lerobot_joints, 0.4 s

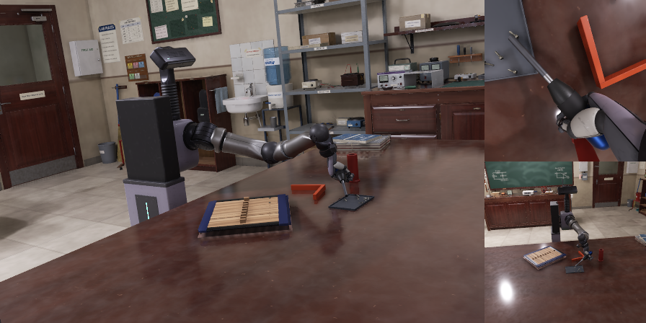R joints 51 54 -96 66 -26 104 -40, 171 -752 47, 50 -71 -50, -11 52 -85, 0, tips 13 42 102, 18 48 103, 4 36 104, -10 42 100. Torso joints 601. Base. Camera -1496 -1586 526, 76 61 -20, 60 -79 -11
{"j1.pos": 50.7, "j2.pos": 54.0, "j3.pos": -95.9, "j4.pos": 66.1, "j5.pos": -26.4, "j6.pos": 103.7, "j7.pos": -39.9, "grip.pos": 0, "thumb_x.pos": 13.3, "thumb_y.pos": 41.8, "thumb_z.pos": 101.7, "index_x.pos": 18.1, "index_y.pos": 48.3, "index_z.pos": 103.3, "middle_x.pos": 3.8, "middle_y.pos": 36.0, "middle_z.pos": 103.7, "ring_x.pos": -10.4, "ring_y.pos": 42.2, "ring_z.pos": 100.2, "t1.pos": 600.8, "forward.pos": 0.0, "left.pos": 0.0, "turn_left.pos": 0.0}

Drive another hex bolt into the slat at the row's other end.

{"j1.pos": 49.0, "j2.pos": 49.9, "j3.pos": -95.2, "j4.pos": 74.8, "j5.pos": -25.6, "j6.pos": 110.1, "j7.pos": -47.2, "grip.pos": 0, "thumb_x.pos": 14.1, "thumb_y.pos": 49.7, "thumb_z.pos": 98.1, "index_x.pos": 17.2, "index_y.pos": 40.0, "index_z.pos": 100.1, "middle_x.pos": 3.7, "middle_y.pos": 37.1, "middle_z.pos": 104.7, "ring_x.pos": -10.3, "ring_y.pos": 41.9, "ring_z.pos": 100.0, "t1.pos": 600.9, "forward.pos": -0.1, "left.pos": 0.0, "turn_left.pos": 0.0}
